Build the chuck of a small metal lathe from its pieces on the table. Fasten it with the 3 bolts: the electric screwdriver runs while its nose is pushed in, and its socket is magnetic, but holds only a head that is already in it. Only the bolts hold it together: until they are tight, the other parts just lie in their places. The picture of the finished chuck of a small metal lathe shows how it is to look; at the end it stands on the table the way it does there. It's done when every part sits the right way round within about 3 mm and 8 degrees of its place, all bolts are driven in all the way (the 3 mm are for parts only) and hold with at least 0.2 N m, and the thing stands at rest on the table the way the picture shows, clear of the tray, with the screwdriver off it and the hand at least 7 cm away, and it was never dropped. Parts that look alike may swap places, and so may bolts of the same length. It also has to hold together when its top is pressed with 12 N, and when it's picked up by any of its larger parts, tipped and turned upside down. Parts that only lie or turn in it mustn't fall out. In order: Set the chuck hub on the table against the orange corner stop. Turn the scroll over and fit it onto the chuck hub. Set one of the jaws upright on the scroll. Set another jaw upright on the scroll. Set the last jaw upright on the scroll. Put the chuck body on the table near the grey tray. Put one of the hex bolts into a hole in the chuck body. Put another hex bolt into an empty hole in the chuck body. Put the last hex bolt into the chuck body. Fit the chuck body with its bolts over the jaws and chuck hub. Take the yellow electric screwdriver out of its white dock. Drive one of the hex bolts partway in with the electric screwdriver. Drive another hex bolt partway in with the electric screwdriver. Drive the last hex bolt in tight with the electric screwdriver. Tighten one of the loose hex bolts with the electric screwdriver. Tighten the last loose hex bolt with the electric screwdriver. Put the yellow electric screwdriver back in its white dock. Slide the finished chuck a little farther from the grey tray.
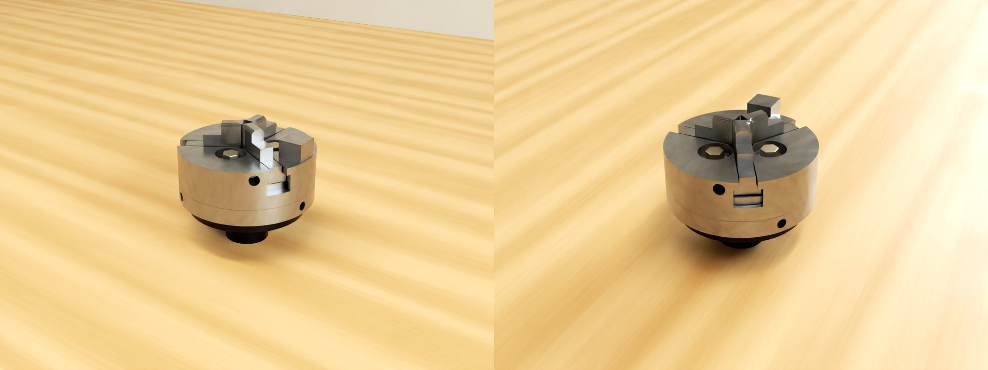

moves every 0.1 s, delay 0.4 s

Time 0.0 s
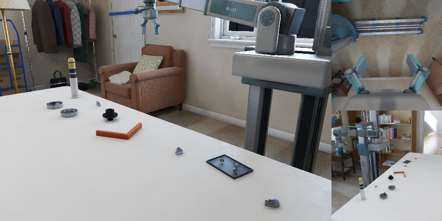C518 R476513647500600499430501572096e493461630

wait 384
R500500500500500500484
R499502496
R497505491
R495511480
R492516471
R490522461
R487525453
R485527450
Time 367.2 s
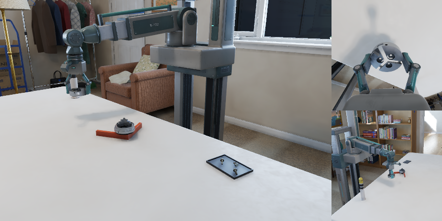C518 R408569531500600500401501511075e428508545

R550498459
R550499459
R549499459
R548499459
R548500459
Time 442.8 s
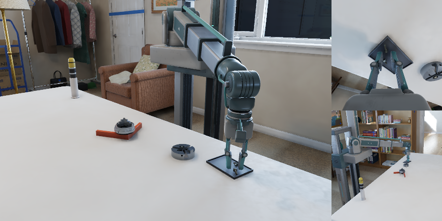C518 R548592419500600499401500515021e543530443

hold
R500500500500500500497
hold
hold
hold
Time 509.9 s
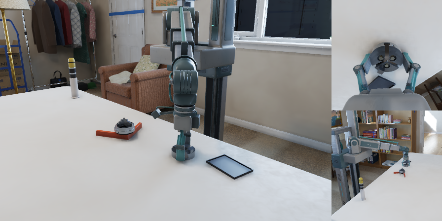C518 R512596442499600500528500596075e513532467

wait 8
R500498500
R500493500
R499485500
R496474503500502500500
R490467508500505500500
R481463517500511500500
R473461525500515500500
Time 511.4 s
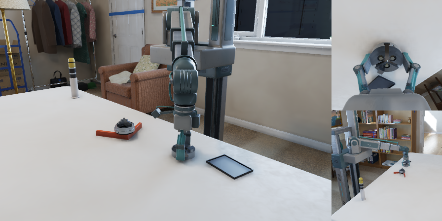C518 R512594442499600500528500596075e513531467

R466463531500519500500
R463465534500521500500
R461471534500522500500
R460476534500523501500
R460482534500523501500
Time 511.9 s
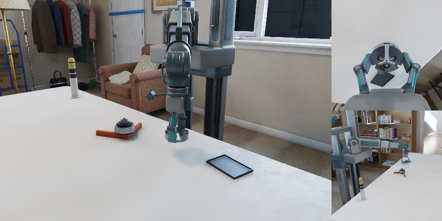C518 R504579449499600500542500591075e506518474

R460486534500523501500
R460489534500523500500
R461493534500523500500
R461496534500523500500
R461500534500523500500
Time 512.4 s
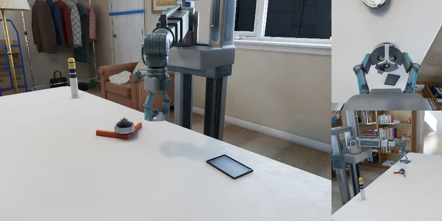C518 R487570464499600500569501572075e493509489

R461505534501524500500
R461511534501523501500
R463517532501521501500
R467519528500518501500
R475517522500514500500
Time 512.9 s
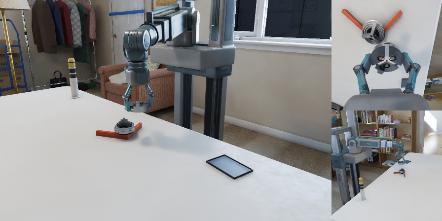C518 R470568478500600500589500545075e479508502

R483512515500509500500
hold
R497502503500502501500
hold
hold
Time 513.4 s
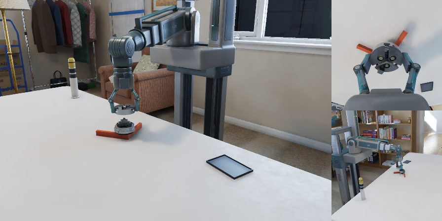C518 R457576490500600501598500520075e469514511

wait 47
R501500496
R502500491
R503501484
R505501479
R506502478499500500500
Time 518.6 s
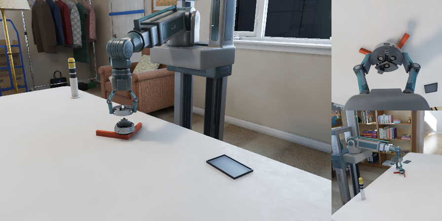C518 R457576490499600501598501519075e469515512

R506504479
R505505484498500501500
R504506488498500502500
R502504494498500502500
hold
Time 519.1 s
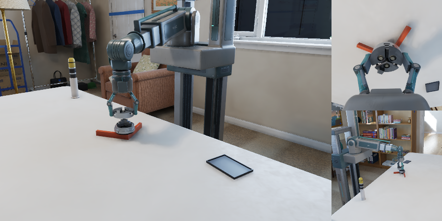C518 R458577483499600501598501519075e470516505

hold
hold
hold
hold
hold
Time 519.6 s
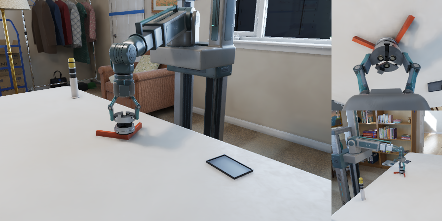C518 R459579479497600498598503519075e471517503

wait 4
R500501500499500501500
R500503500499500502500
R500505500498500503500
R500507501497500503500
R501507501497500503500
R501505501
R501502500499500502500
hold
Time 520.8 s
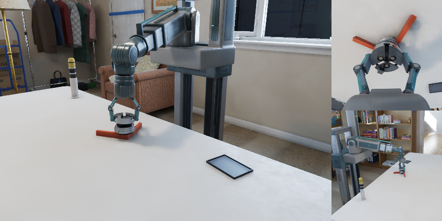C518 R459581479494600496598506519075e473519504

R500499500
hold
hold
hold
hold
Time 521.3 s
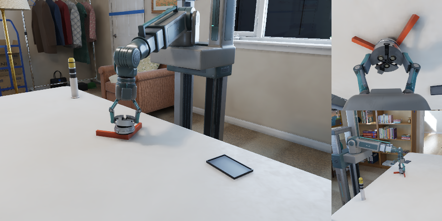C518 R460582480492600494598509519075e474520505

hold
R499500500
R499501500
hold
R500502500499500499500
R499501500498500498500
R499501500498500496500
R499500500498500494500
R499500500498500492500
R499500499500500491500
hold
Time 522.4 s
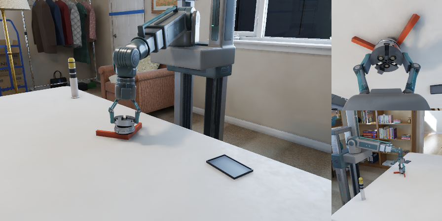C518 R459583480495600492598507519075e473520506

R500500499500500498500
R501501500499500502500
R501501500500500503500
R501500499502500502500
R501500498503500501500
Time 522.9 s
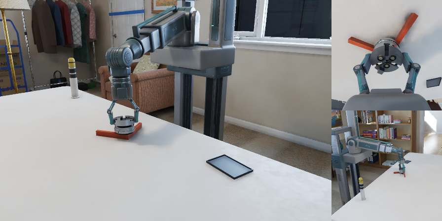C518 R459583479503600492598498519075e468520506

R500501499504500501500
R500500500505500501500
R500500501505500501500
R500500501505500501500
R500501501504499500500
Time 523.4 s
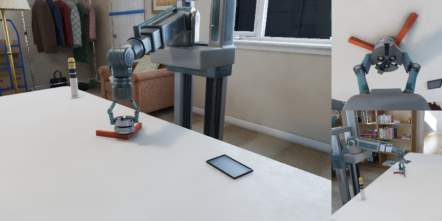C518 R459583479500600494598501519075e470520505

R500502501502498500500
R500502500
R500502501500500500500
R500502500500502500500
R500502500500504500500
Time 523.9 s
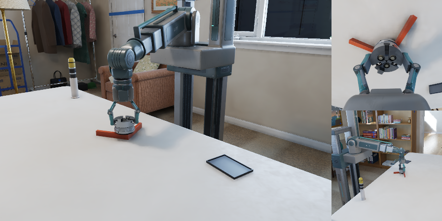C518 R459583479500600500598500520075e470521502

R500503500
R500502500500501500500
R500501500500498500500
R500500500500496500500
R500501500500496500500
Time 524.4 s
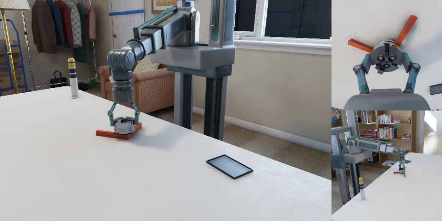C518 R459585479500600501599500517075e470522502

R500501500500499500500
R500502500500502500500
R500502500500505500500
R500502500
R500502501500501500500
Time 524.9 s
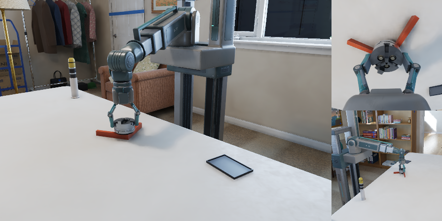C518 R459585479500600501598500521075e470523501

R500502501500497500500
R500502501500495500500
R500502500
R500502500500499500500
R500502500500502500500
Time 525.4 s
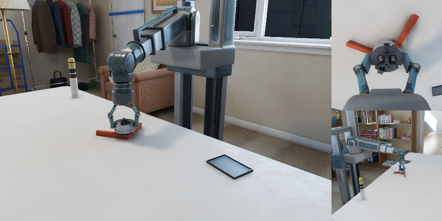C518 R459587479500600500598500518075e470523501

R500501500500504500500
R500501500500504500500
R500501500500501500500
R500502500500499500500
hold
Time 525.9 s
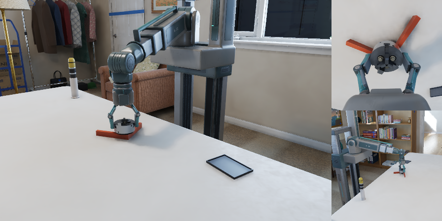C518 R459587479499600500598501519075e470524501

hold
hold
hold
hold
hold
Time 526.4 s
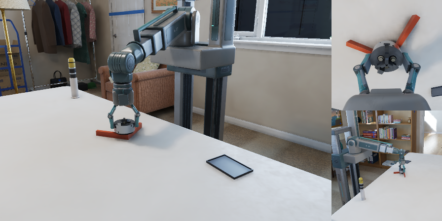C518 R459587479499600500598501519075e470524501

hold
hold
hold
hold
R500503500500500500517
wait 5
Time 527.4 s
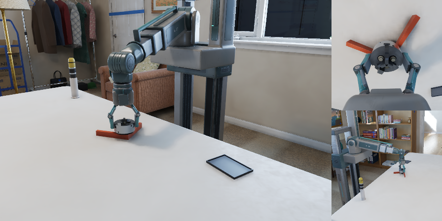C518 R459587479499600500598501519076e470524501

R500496500
R501491500
R501484500
R500478500
R499475500
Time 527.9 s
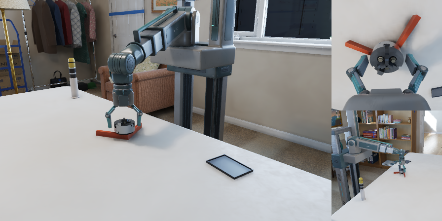C518 R459587479499600500598501519093e470524501

R498475501
R499481501
hold
hold
hold
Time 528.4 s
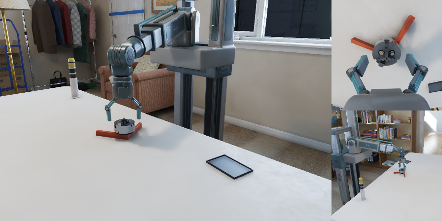C518 R459579479499600500598501519092e470517502

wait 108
R498499502500500500504
R495498507
R489496515
R482493525500499500500
R476490534
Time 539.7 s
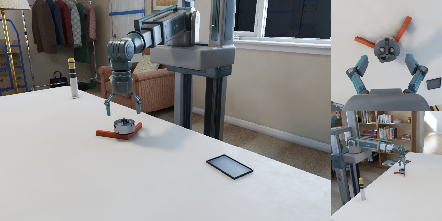C518 R459576480499600500598501519096e470515502

R471487542500499500500
R469485547500499500500
R468484549
R468484550
R467485550501499500500
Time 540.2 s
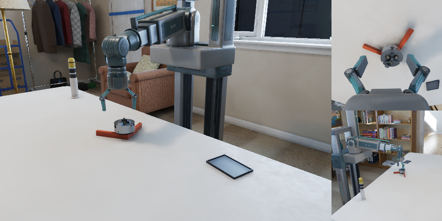C518 R451573490500600500598500520096e464512512

R466487551
R465488551
R465488551500499501500
R464487549
R465486549
